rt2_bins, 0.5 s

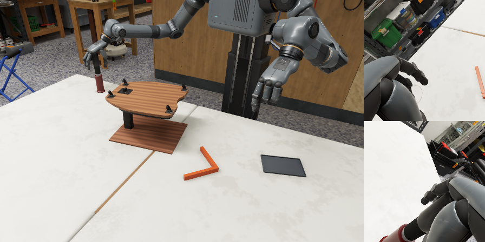R 506 -561 911, 8 -3 -100, 95 -30 8, 72, tips 16 3 123, 28 94 125, 6 90 125, -13 40 66. L 532 390 1053, 0 0 -100, -100 0 0, 46, tips 16 -4 122, 27 -89 124, 6 -44 75, -13 -41 66. Base. Camera 1198 638 1406, -64 -55 -54, -66 75 2

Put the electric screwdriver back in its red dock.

0 129 127 137 128 128 128 68 128 128 128 128 127 127 128 128 128 128 128 128 128 128 128 128 128 128 134 128 128 128 128 128 128 128 128 128 128 128 128 128 128 128
